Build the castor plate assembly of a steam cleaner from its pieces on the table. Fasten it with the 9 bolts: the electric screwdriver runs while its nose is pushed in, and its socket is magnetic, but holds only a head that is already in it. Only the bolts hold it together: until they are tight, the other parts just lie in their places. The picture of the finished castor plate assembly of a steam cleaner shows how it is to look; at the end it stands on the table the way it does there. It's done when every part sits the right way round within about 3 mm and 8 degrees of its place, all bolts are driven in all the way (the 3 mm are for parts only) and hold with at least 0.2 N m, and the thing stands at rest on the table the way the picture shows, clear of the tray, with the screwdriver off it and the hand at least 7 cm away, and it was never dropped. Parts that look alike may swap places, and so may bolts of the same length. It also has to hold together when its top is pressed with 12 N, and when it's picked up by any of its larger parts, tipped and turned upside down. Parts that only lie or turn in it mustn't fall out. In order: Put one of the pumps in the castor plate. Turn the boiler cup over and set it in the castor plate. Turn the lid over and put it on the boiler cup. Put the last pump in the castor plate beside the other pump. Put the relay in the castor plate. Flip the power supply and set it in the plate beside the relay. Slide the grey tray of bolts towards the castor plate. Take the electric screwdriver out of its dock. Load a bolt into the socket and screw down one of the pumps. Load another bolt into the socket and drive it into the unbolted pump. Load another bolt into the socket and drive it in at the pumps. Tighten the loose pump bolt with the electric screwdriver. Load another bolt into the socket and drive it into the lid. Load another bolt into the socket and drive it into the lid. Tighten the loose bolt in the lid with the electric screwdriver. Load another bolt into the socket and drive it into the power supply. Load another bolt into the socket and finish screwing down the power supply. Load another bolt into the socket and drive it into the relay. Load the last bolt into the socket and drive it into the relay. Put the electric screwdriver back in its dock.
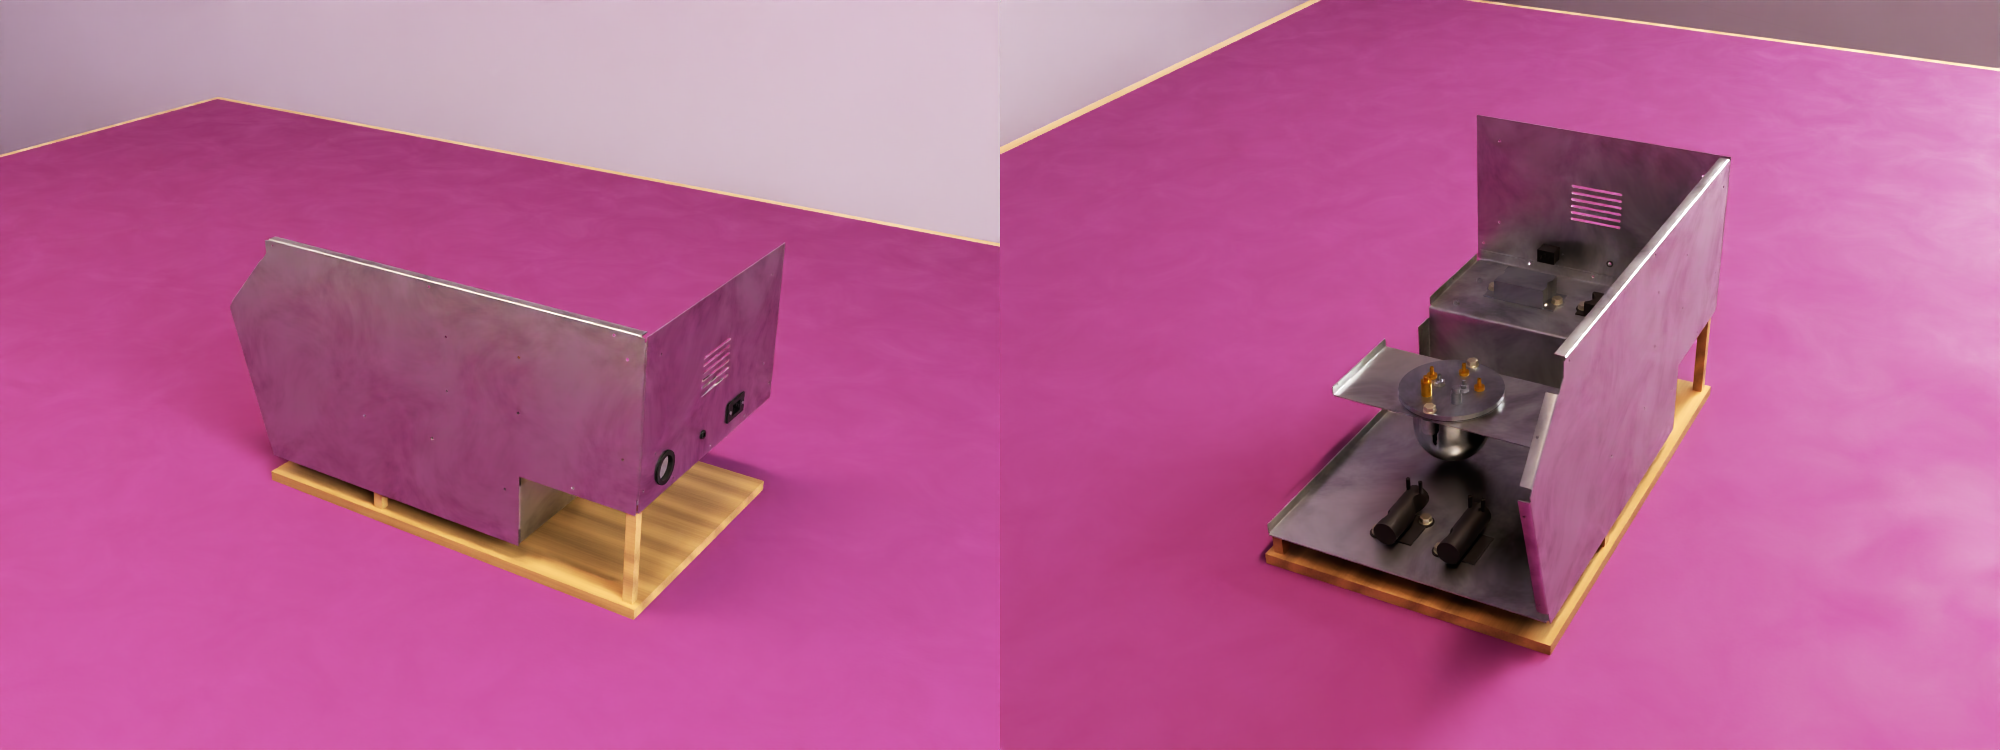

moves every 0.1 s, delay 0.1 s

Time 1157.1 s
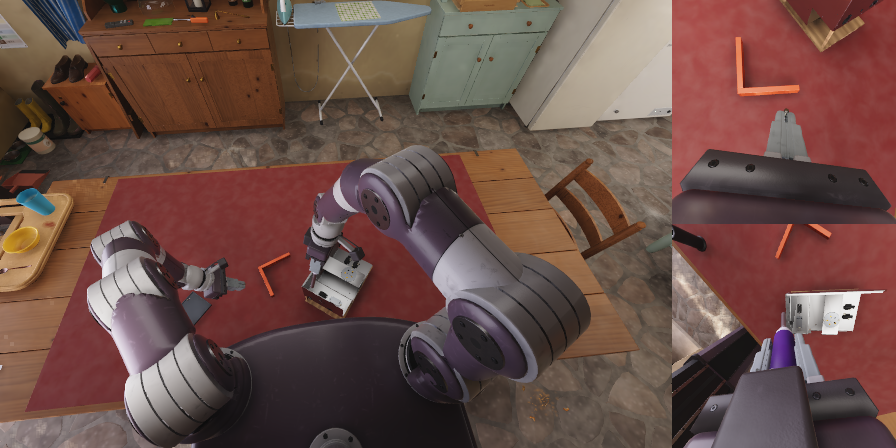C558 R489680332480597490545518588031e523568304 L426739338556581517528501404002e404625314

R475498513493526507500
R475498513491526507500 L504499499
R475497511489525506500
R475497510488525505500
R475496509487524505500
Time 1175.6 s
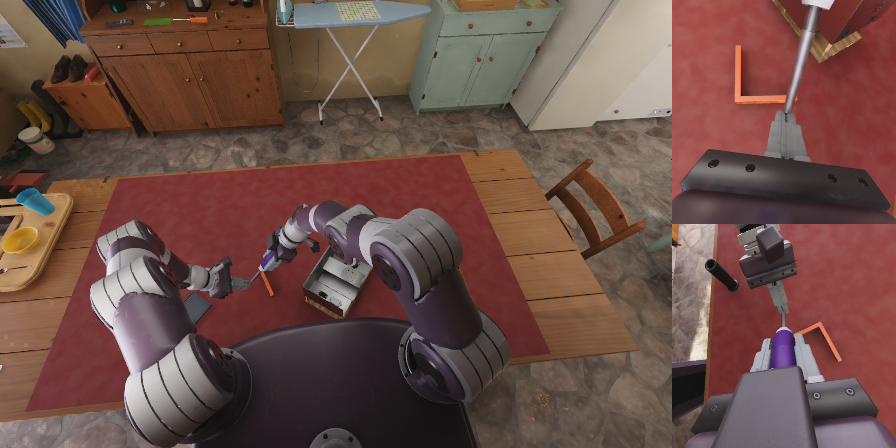C558 R450709345442580482478506597031e513614316 L428739339558580518530500405002e405626315

R502497500492512498500
R501498499490513497500
R501498499490513497500
R502498499490514497500
R503497500490514497500
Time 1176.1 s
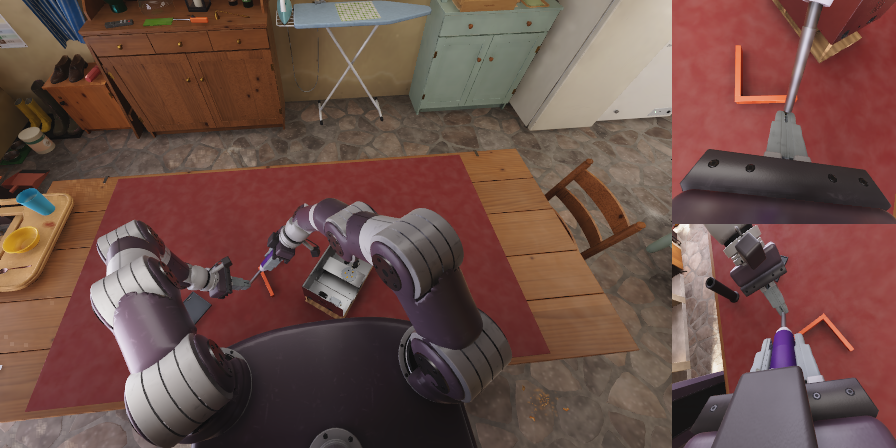C558 R450708345442580482500522598031e512612317 L428739339558580518530500405002e405626314

R503498499490513497500
R502499499490513497500
R501499500490514497500
R501499500492511498500
R501498499496506499500
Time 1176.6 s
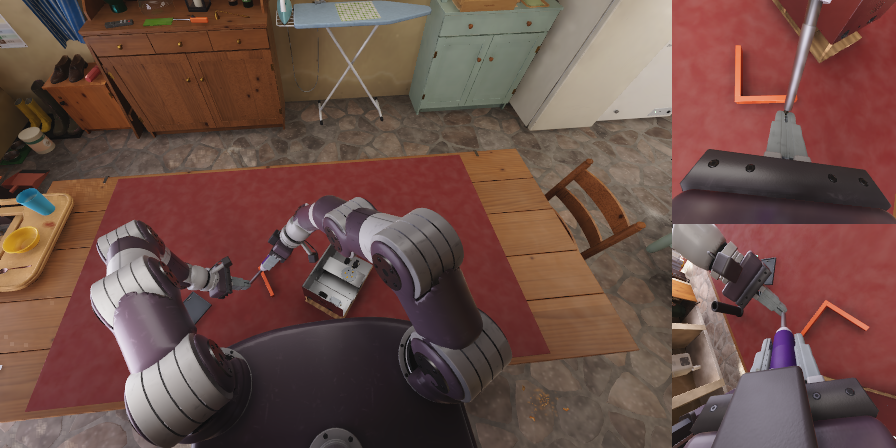C558 R451708346442579482525539589031e511611319 L428739339558580518530500405002e405626314

hold
hold
hold
hold
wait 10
R501500499
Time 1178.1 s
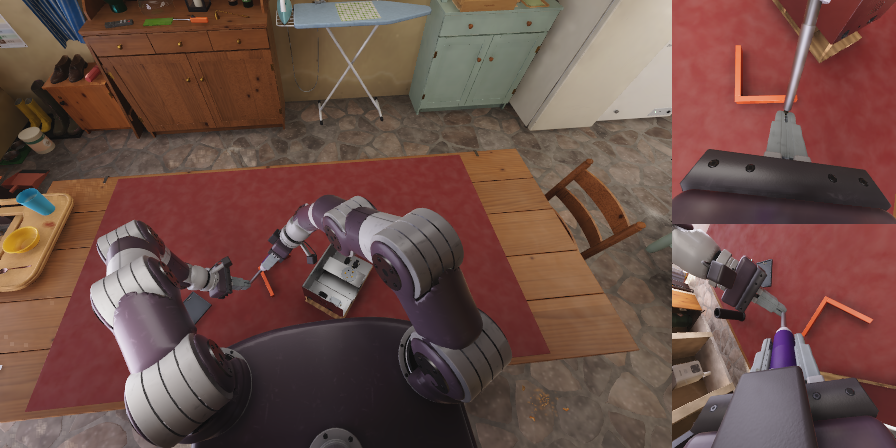C558 R451708346442580482528540587031e511611319 L428739339558580518530500405002e405626314

R500501499
R500501499
R500500499
hold
R501500499501499500500
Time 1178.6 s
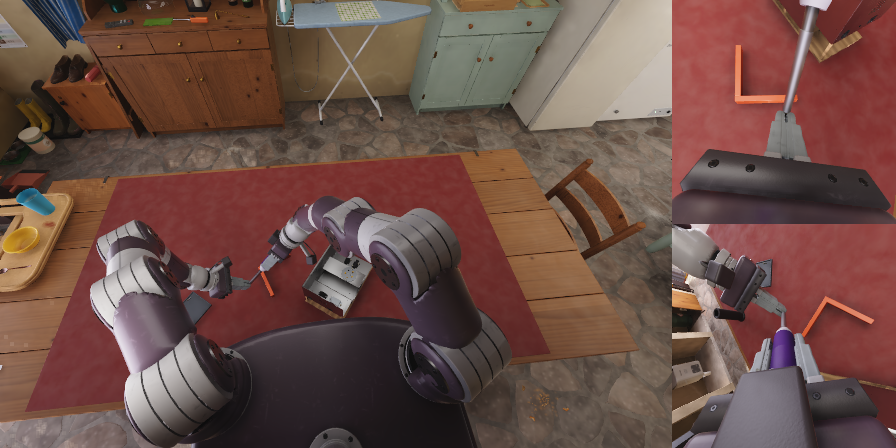C558 R450709346442579482527540587031e511612319 L428739339558580518530500405002e405626314

R501500498503496501500
R501500498506492502500
R501500498508490503500
R501500499508489503500
R501500499508489502500
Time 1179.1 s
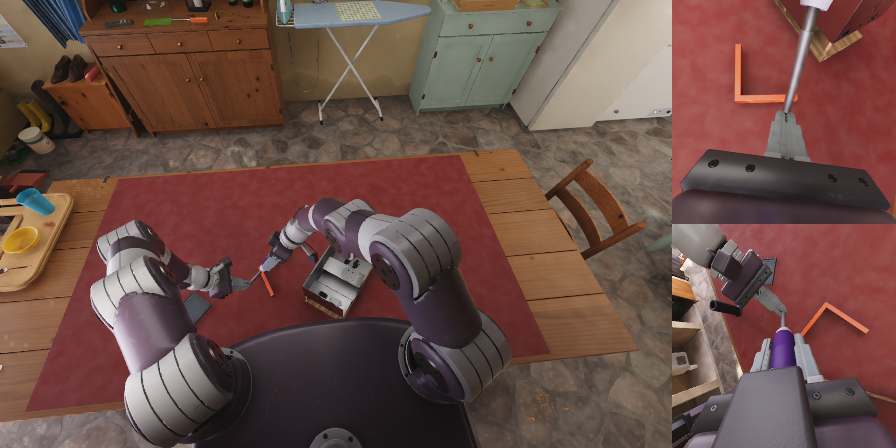C558 R450709346442579482514532594031e511613318 L428739339557580518530500405002e405626315

R500500499508489502500
R500499499508490502500
R499499499508489502500
R500499498508489503500
R500499498508489503500
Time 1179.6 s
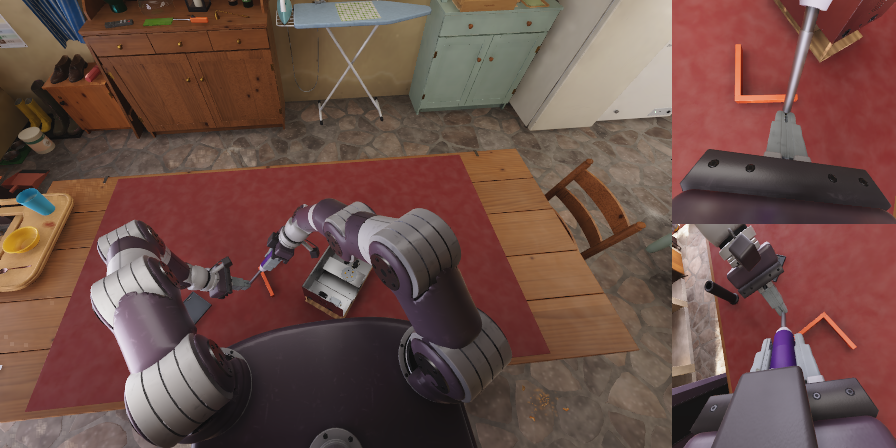C558 R450709346443580482494518598031e512614317 L428739339557580518530500405002e405626315

R500499498508490503500
R500499498508489503500
R501499499509487504500
R501499499511485504500
R501499499512484504500
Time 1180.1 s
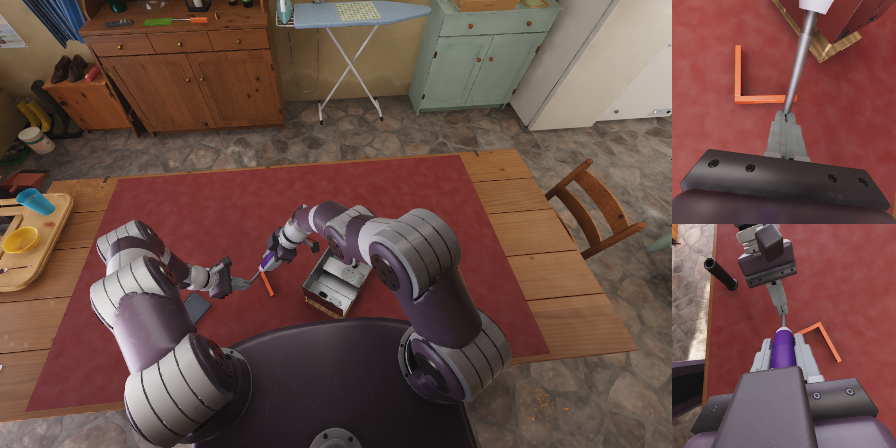C558 R450709346442580482472501596031e513615316 L428739339558580518530500405002e405626314

R500499499512484504500e498500501
R500499499511484504500
R500498499512485504500
R500499498512484504500
R501498498510486504500
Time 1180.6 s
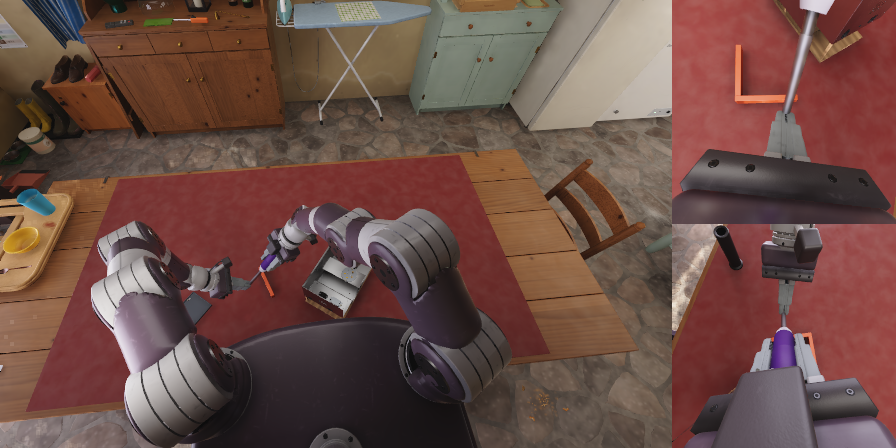C558 R450710345443580482446479581031e513616315 L428740339558580518530500405001e405626314

hold
R501498499500500501500
hold
hold
hold
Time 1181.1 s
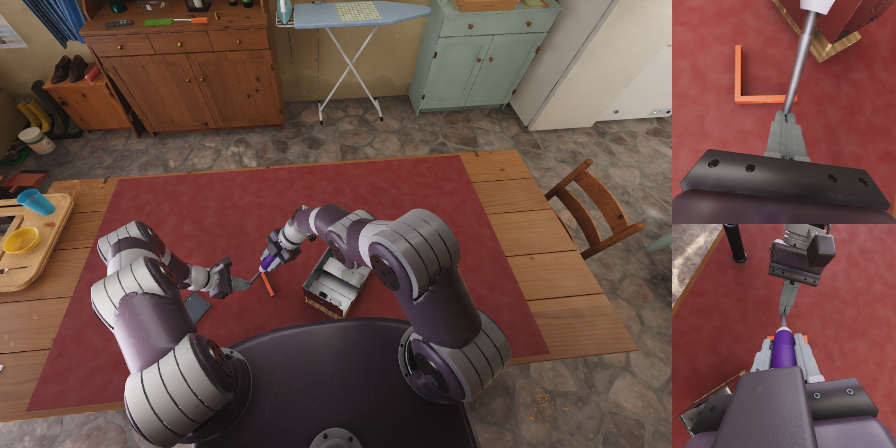C558 R450710345443580482442476578031e513616315 L428740339558580518530500405002e405626314

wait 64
L501499499500500500514
L501500499500500500508
hold
L501499500
hold
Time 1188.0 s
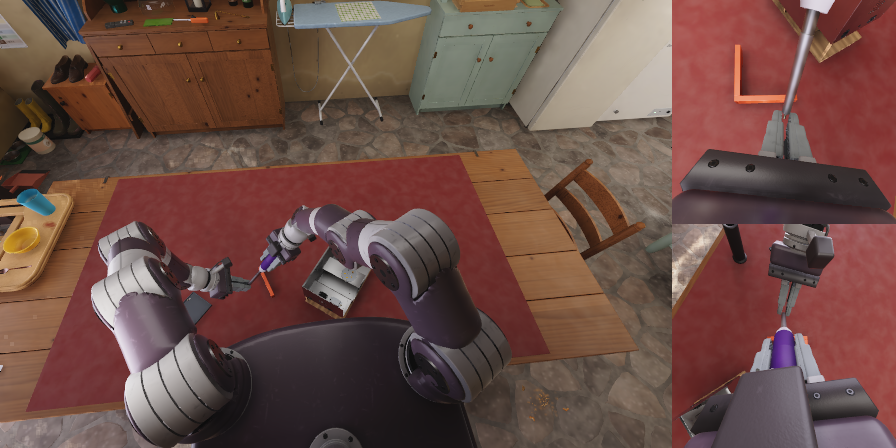C558 R450710345442580482442475578031e513617315 L428740339558580518530499405009e405627314

R502497499
R504495500
R507491499500501499500 L498498498499499501500
R512488497500502498500 L494497495498497502500
R518481496500504495500 L486494492496494504500
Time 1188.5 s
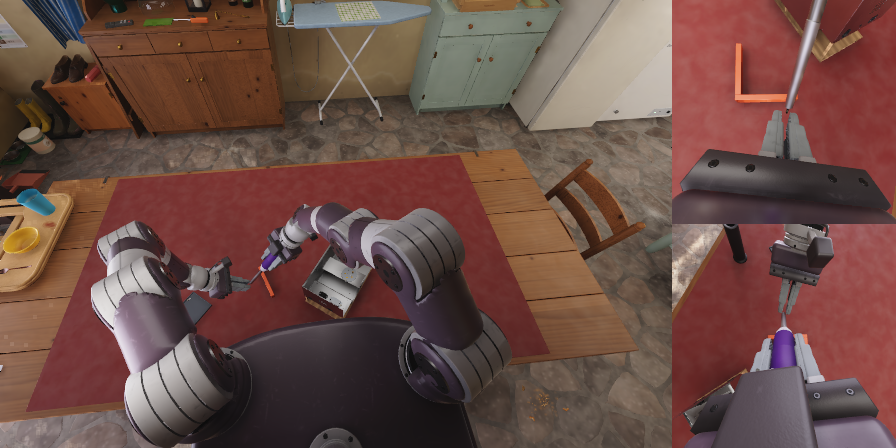C558 R452707345443581484443476579031e514613314 L427739338556581518532499405009e404626314

R526475494500507492500 L477492489492490505500
R533470491500510488500e509453488 L467489487489486507500
R539469487500512485500 L458488485487483509500
R541467486500514483500e505443487 L451486483485481511500
R542469484499515482500 L450488480485481511500
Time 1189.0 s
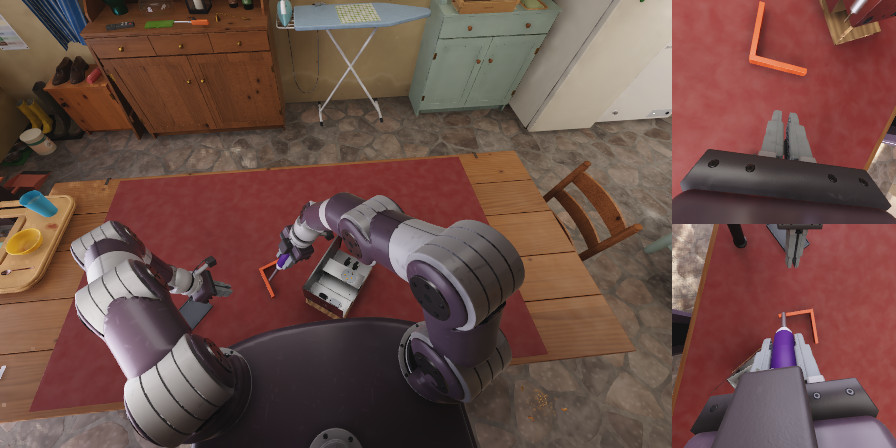C558 R469697341460591494455486588031e519593307 L408738331542590513556487418009e397620310

R542466484500515481500 L449486480486481512500
R545467481500515481500 L449487478487480512500
R544468481500514483500 L448484480488479513500
R542473482499513484500e510471482 L449484481489479513500
R536481486499512485500 L450485483490479514500
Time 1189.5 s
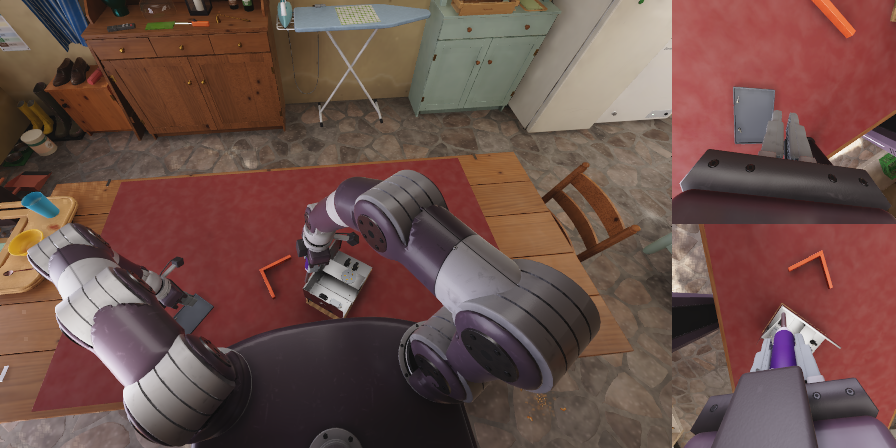C558 R490682332488599500477497597031e524571298 L381733322519598504583486447009e390611304

R528491491500509488500e501487496 L452486484491479514500
R518499495500506493500 L457489486492481512500
R509505497500503497500 L465494488493484510500
R504506497500501498500 L476498490495489508500
L485499492497493506500
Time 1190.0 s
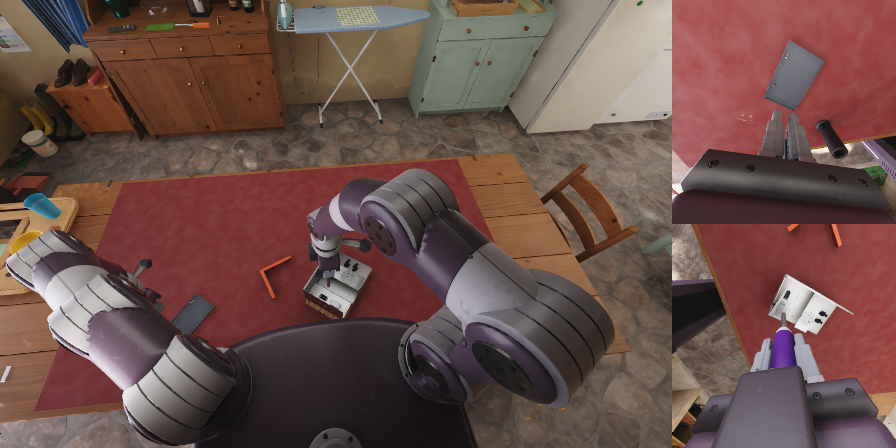C558 R498684330500600501486499599031e524571297 L361731315501600495597497476009e387611300

L492499494
L498499497499499501500
hold
hold
hold
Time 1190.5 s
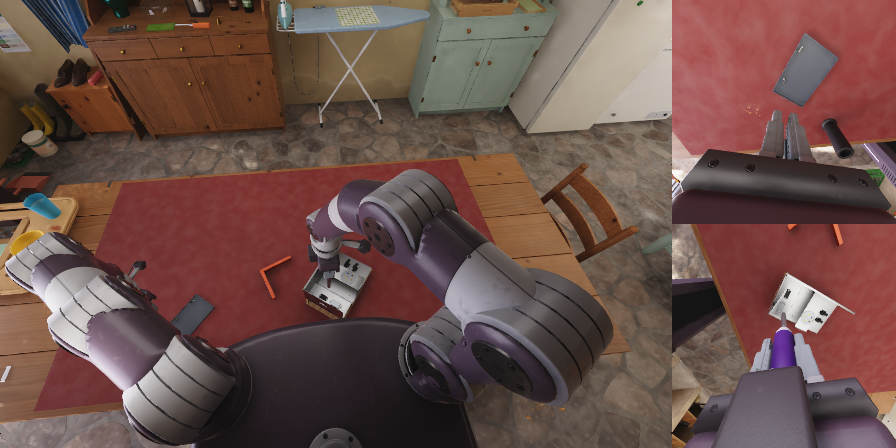C558 R498684330500600501486499599031e524571297 L359731314499600493598499479009e387612300

L501499499
R502502499 L501502499
R502508499e500510500 L501508499
R501516499e500518500 L501516499
R501522499e500524499 L501522499
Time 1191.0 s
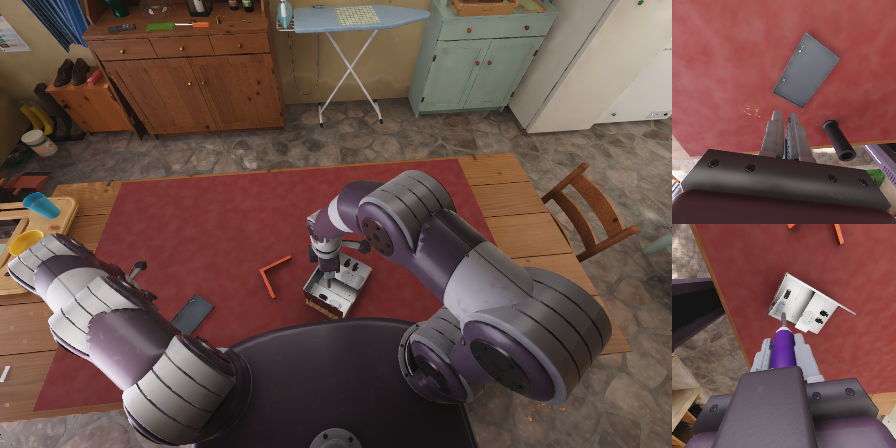C558 R498685330500600501486499599031e524571297 L359731314499600493598499479009e387613300

R501526499e500528499 L501526499
R501530499e500532499 L501530499
R501532499e500534500 L501532499
R501532499e500534500 L501533499
R502530499e500532500 L501530500
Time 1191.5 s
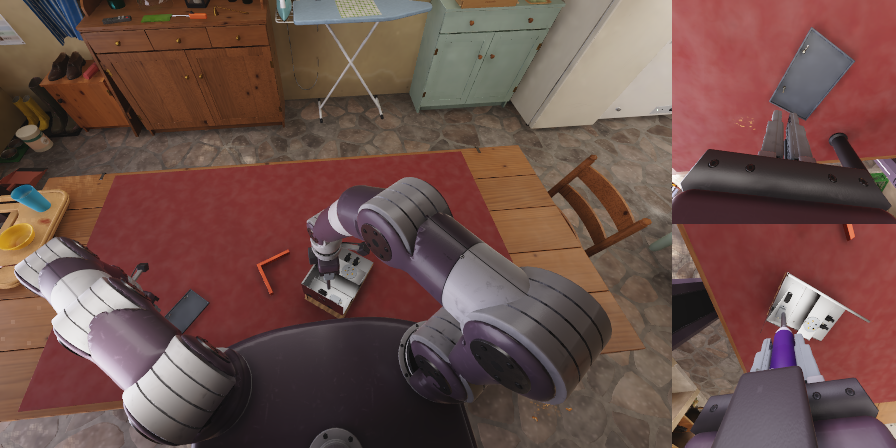C558 R498688330500600501486499599031e524575297 L359735314499600493598499479009e387617299

R502526499e500528500 L502527499
R501520499e500522500 L501521500
R501514499 L501515499
R501507499e500509500 L500507499
hold
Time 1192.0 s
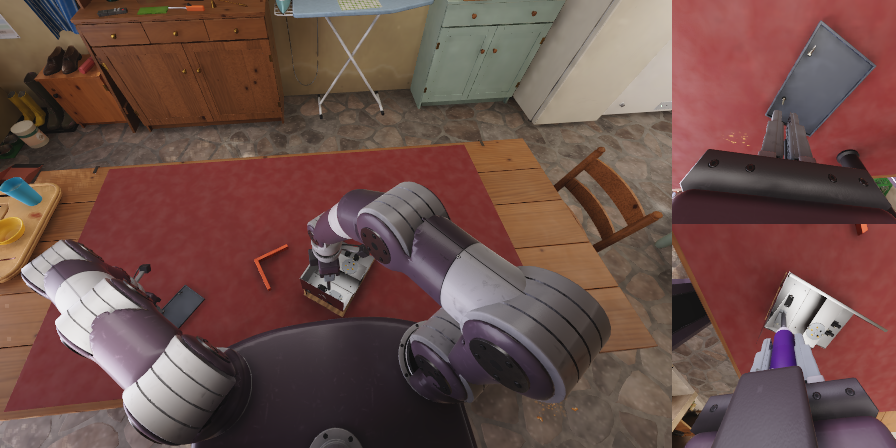C558 R498690330500600501486499599031e524577297 L359737314499600493598499479009e387618299

hold
hold
hold
hold
R501499499
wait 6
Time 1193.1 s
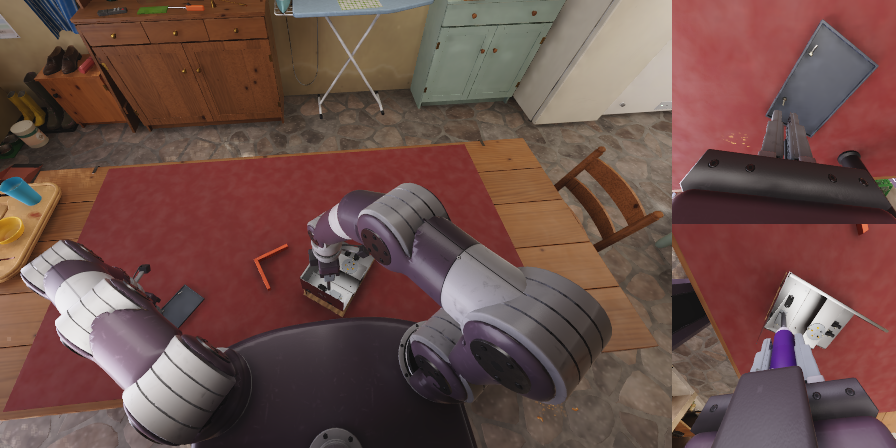C558 R498690330500600501486499599031e524577297 L359737314499600493598499479009e387618299

hold
hold
hold
hold
hold
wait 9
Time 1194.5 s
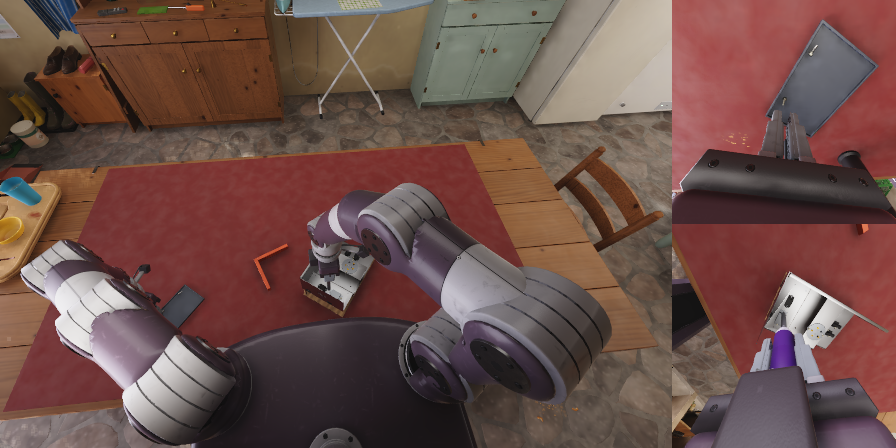C558 R498690330500600501486499599031e524577297 L359737314499600493598499479009e387618299

hold
hold
hold
hold
hold
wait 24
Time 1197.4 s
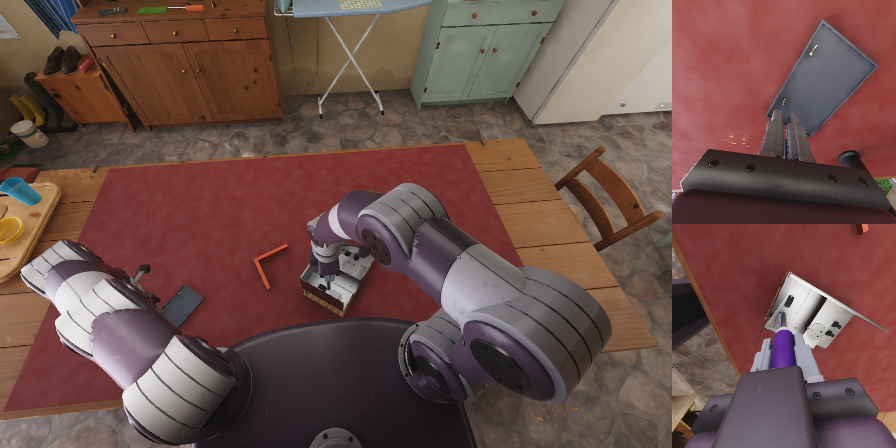C558 R498690330500600501486499599031e524577297 L359737314499600493598499479009e387618299

hold
hold
hold
hold
hold
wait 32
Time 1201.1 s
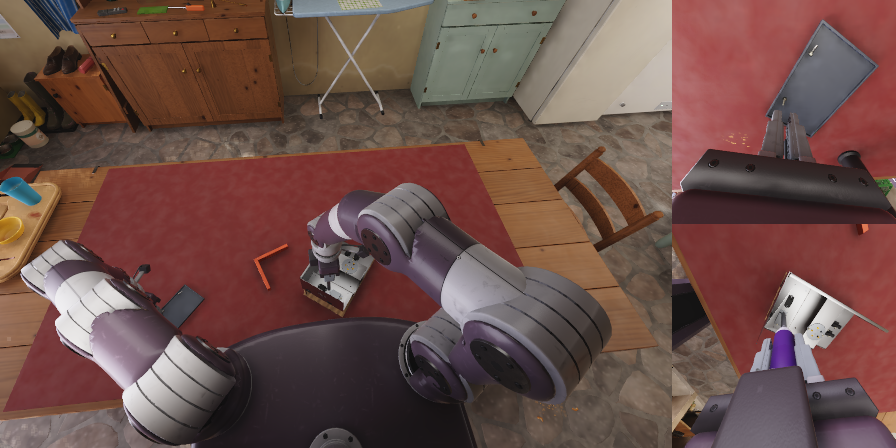C558 R498690330500600501486499599031e524577297 L359737314499600493598499479009e387618299

hold
hold
hold
hold
hold
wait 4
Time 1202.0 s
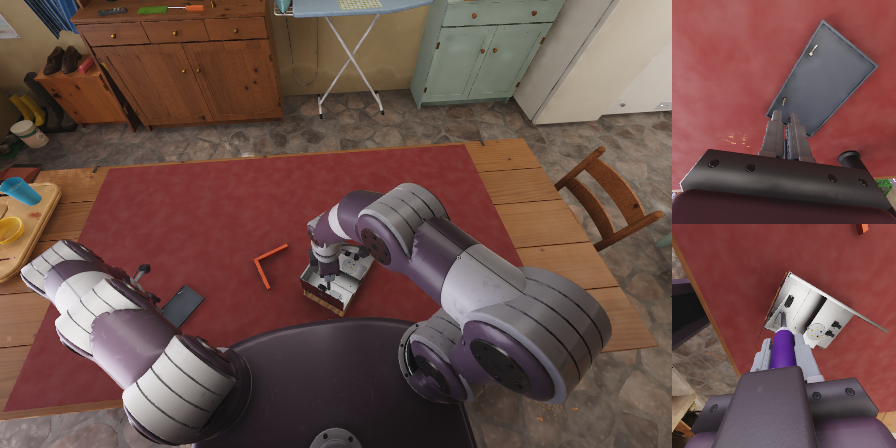C558 R498690330500600501486499599031e524577297 L359737314499600493598499479009e387618299

hold
hold
hold
hold
hold
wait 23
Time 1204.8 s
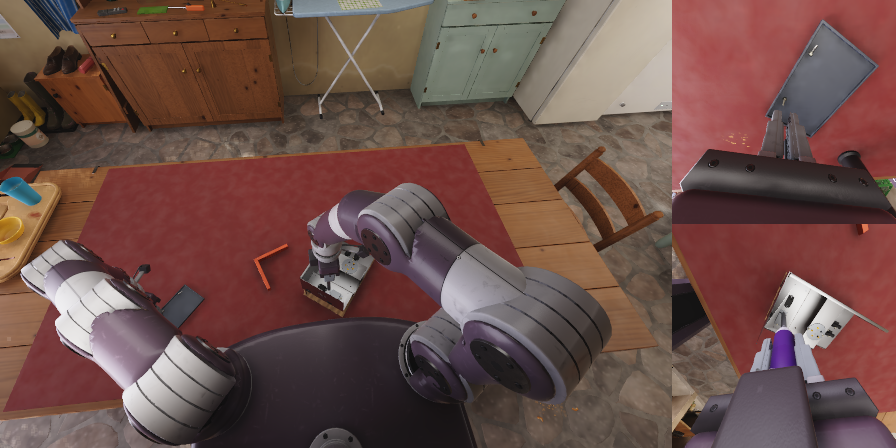C558 R498690330500600501486499599031e524577297 L359737314499600493598499479009e387618299

hold
hold
hold
hold
hold
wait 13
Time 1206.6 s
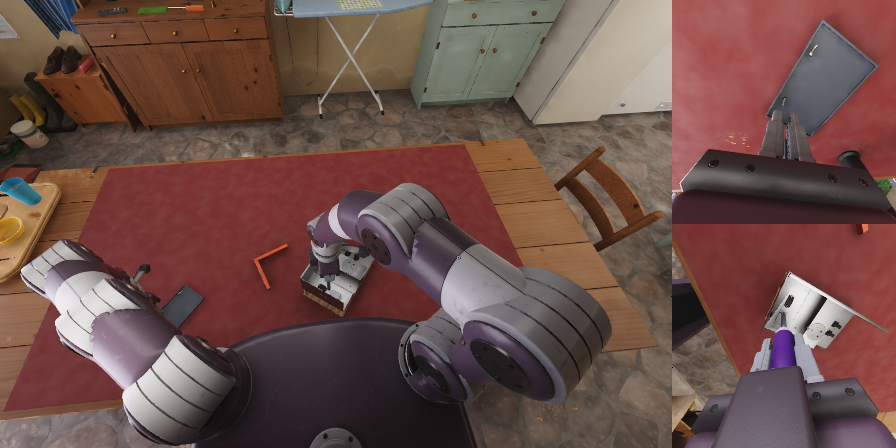C558 R498690330500600501486499599031e524577297 L359737314499600493598499479009e387618299

hold
hold
hold
hold
hold
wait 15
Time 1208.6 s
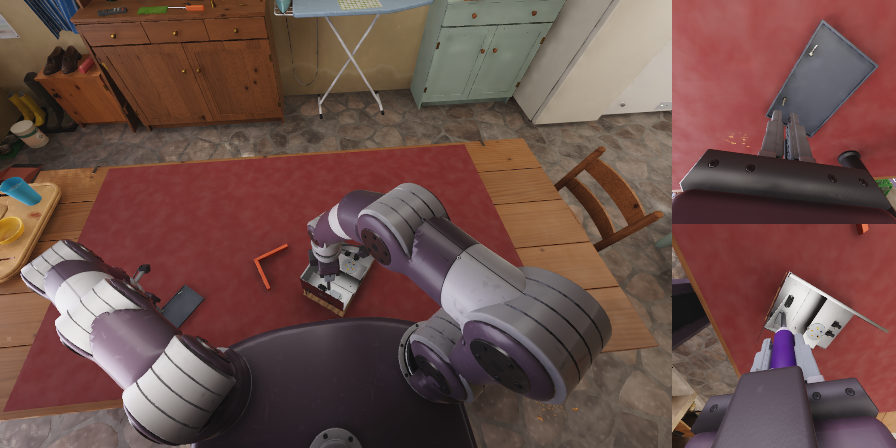C558 R498690330500600501486499599031e524577297 L359737314499600493598499479009e387618299

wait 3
R502500499
R503503499
R503506500e496502506
R502508500
R501507500e494502508
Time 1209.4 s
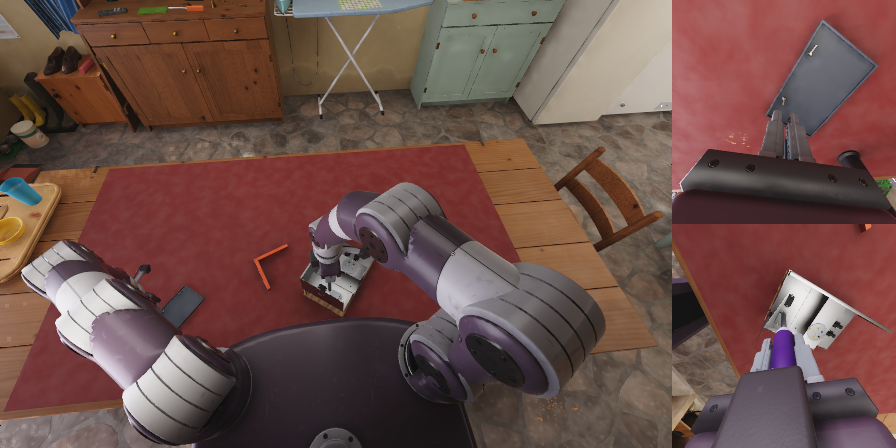C558 R499693330500600501486499599031e523579299 L359737314499600493598499479009e387619299

R501506499
R501503499
R501503499e496500505
R502502499
R502501499
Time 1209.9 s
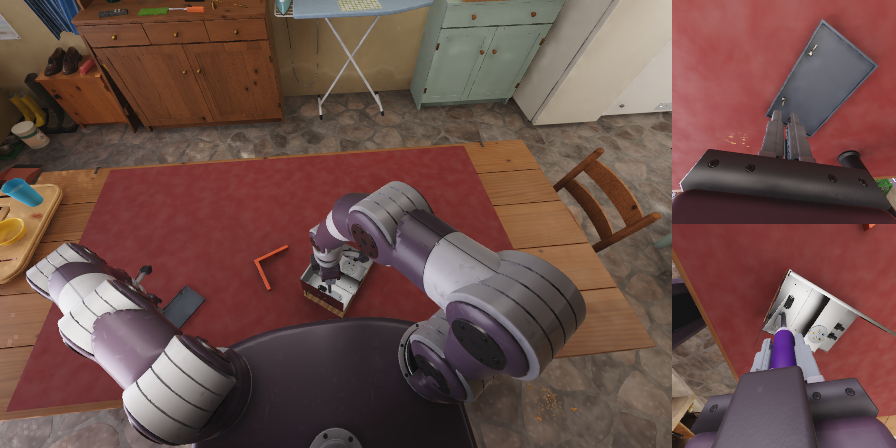C558 R499698330500600501486499599031e521581302 L359739314499600493598499479009e387621299

hold
R501499499
R501499499
hold
hold
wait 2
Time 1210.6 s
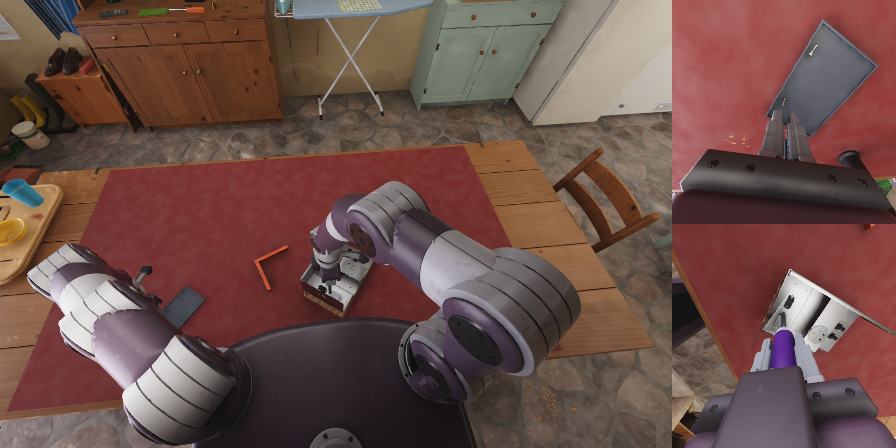C558 R499699330500600501486499599031e521581302 L359739314499600493598499479009e387621299

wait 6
R500499500
R500499499e496498504
R500499498
R501499498
R502500498
hold
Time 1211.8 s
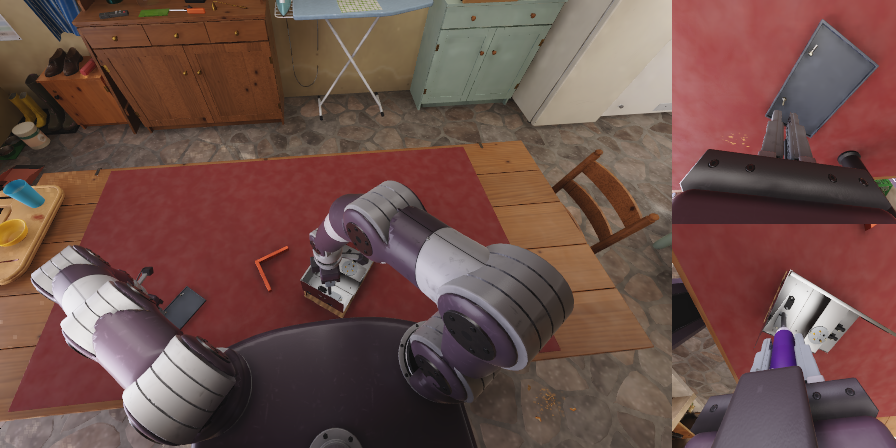C558 R499700330500600501486499599031e520582302 L359741314499600493598499479009e388622299

R503499499
R502499500
R501499501
R500499501
R500499500
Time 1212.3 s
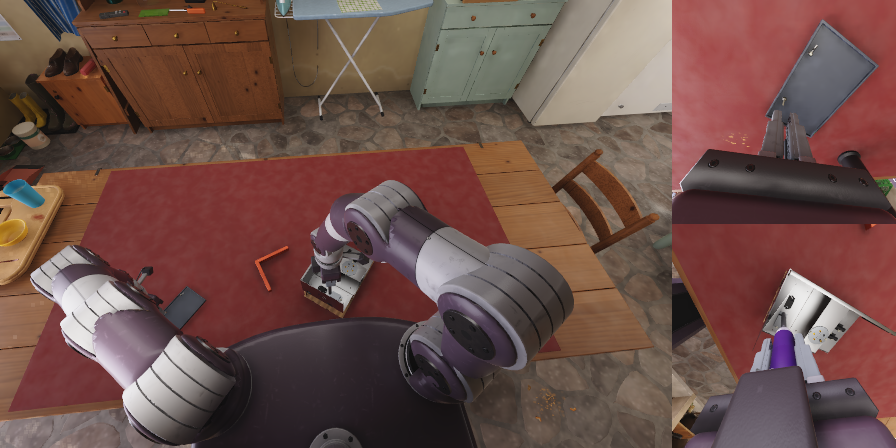C558 R499700330500600500486500599031e520582303 L359741314499600493598499479009e387622299

R499499499
R499500498
R500500497
R502500497
hold
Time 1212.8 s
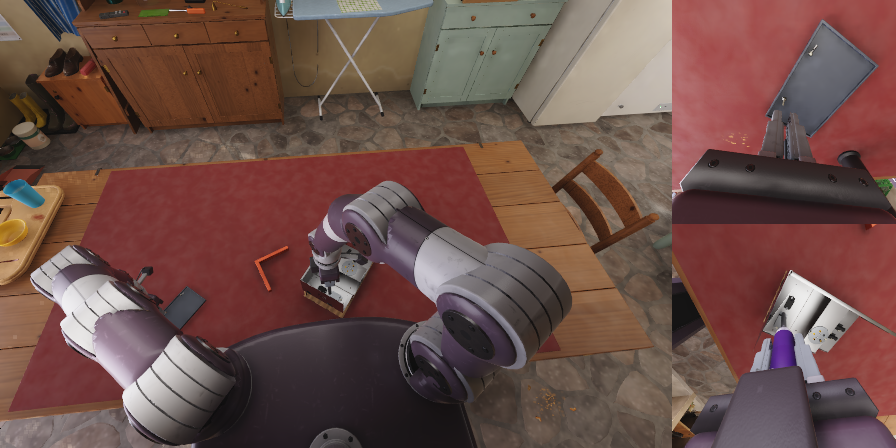C558 R499700330501600501486499599031e520582302 L359741314499600493598499479009e387622299

R502500499
R502500500
R501500501
hold
R500500500
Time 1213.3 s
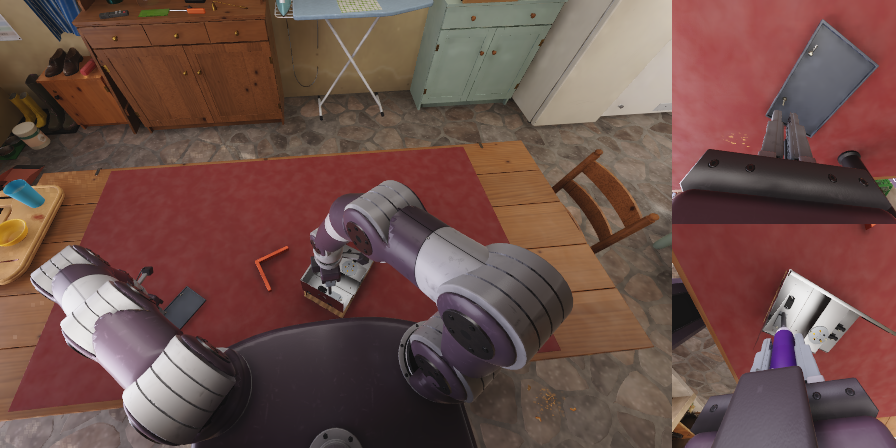C558 R499700330501600500487500599031e520582303 L359741314499600493598499479009e387622299

R499500499
R499500498
R500501497
R502501497
R502501498
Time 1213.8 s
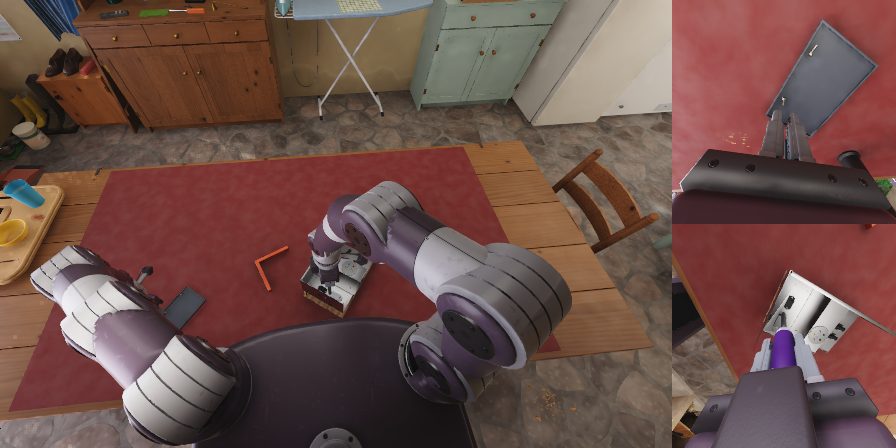C558 R499700330501600502486498599031e519582302 L359741314499600493598499479009e387622299

R502502499
R501503500
hold
hold
R501502499
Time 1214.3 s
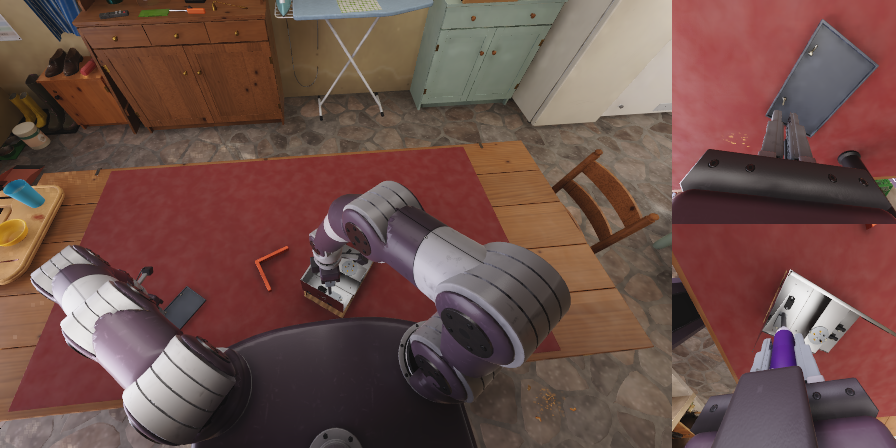C558 R499701330501600501486499599031e519583303 L359741314499600493598499479009e387622299

hold
hold
R502503499
hold
R501503499
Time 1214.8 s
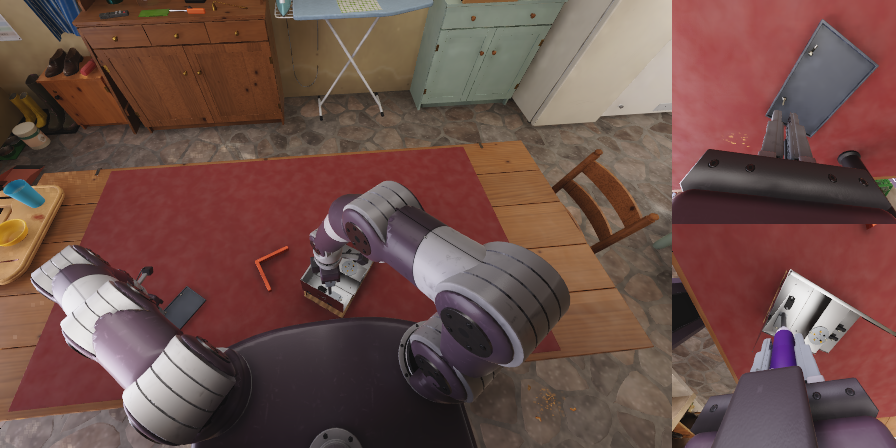C558 R499701330500600501487499599031e520583303 L359741314499600493598499479009e387622299

hold
R501503498
hold
R502503499
hold
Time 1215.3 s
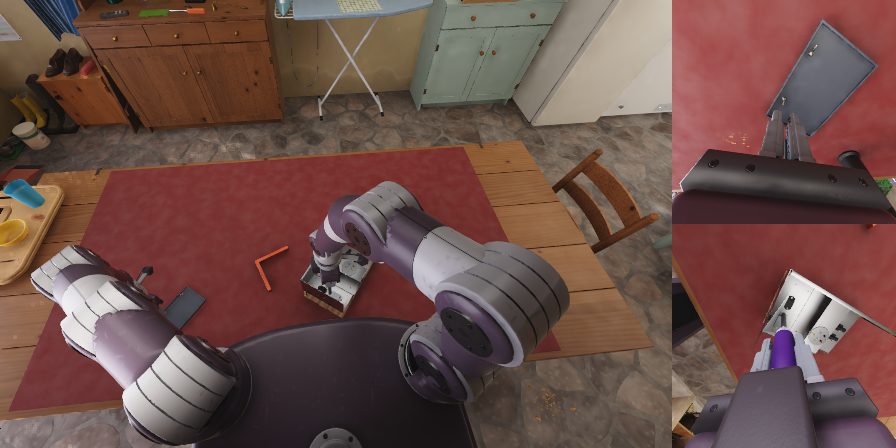C558 R499701330500600501486499599031e519583303 L359741314499600493598499479009e387622299

hold
hold
hold
R502503499
hold
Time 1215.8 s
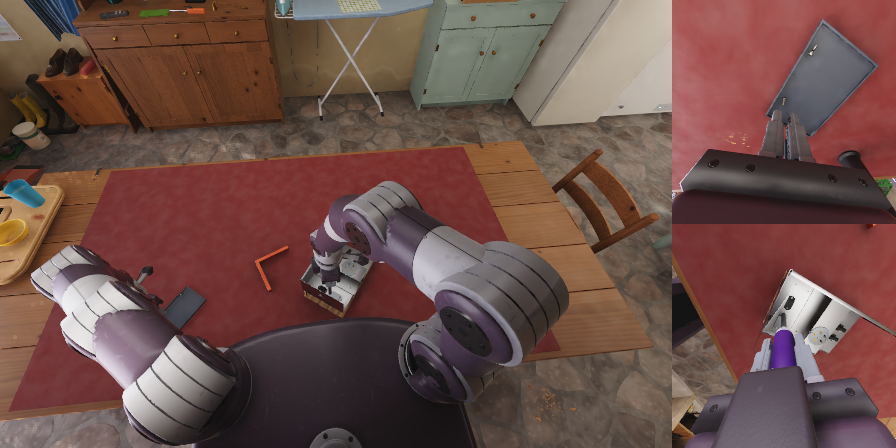C558 R499701330500600501486499599031e520583304 L359741314499600493598499479009e388622299

hold
hold
R501503499
hold
R501503500
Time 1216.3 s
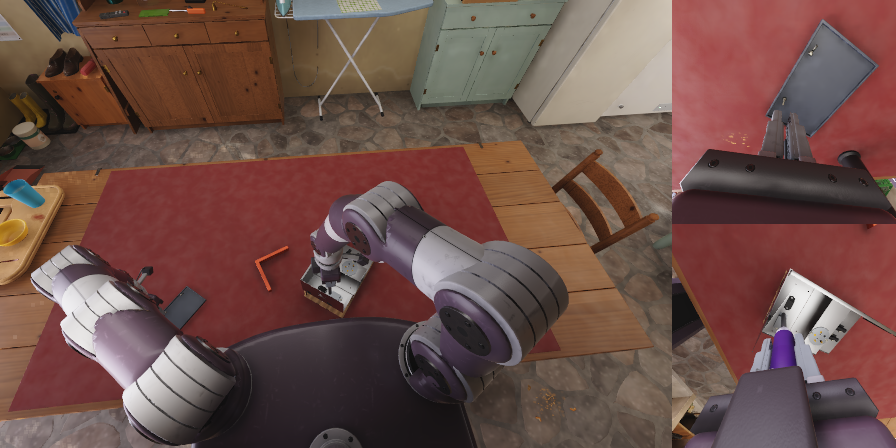C558 R499702330500600501487499599031e519583304 L359741314499600493598499479009e388622299

hold
R502503499
hold
hold
R501503499
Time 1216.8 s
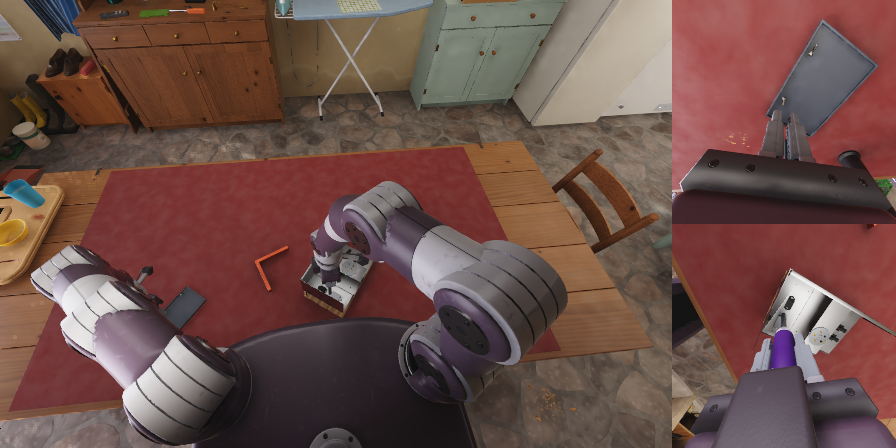C558 R499702330500600501486499599031e519584304 L359741314499600493598499479009e387622299

hold
hold
R502503499
hold
hold
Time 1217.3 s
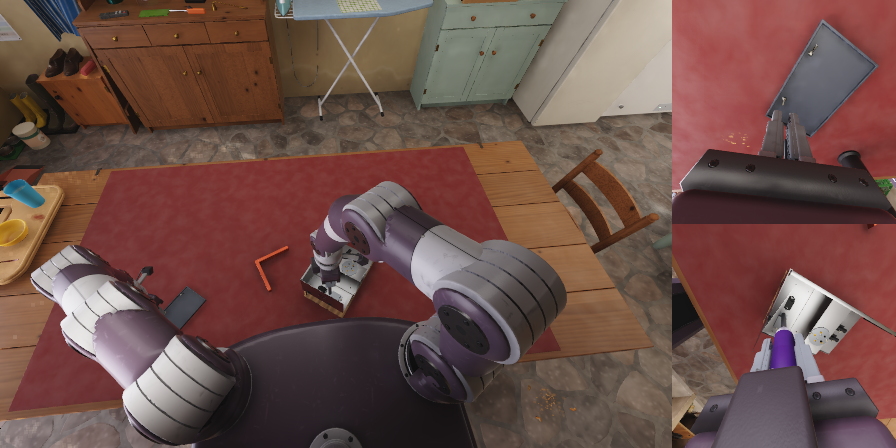C558 R499702330500600501486499599031e519584304 L359741314499600493598499479009e387622299

hold
hold
hold
hold
hold
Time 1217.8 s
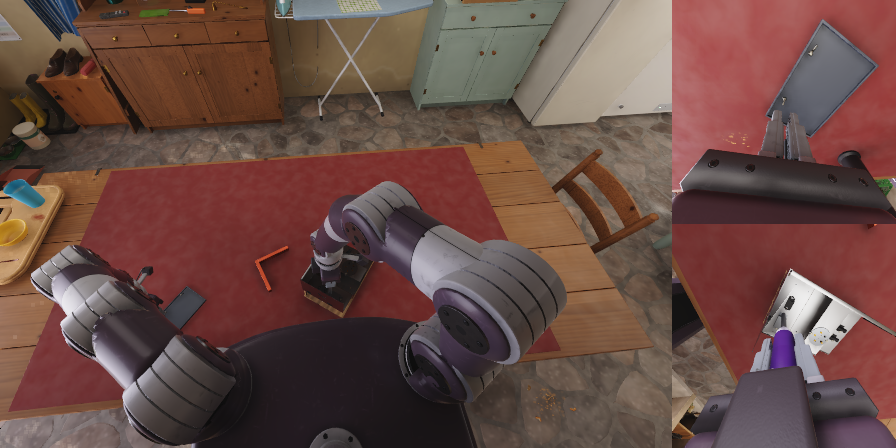C558 R499702330500600501486499599031e519584304 L359741314499600493598499479009e387622299

hold
hold
hold
hold
hold
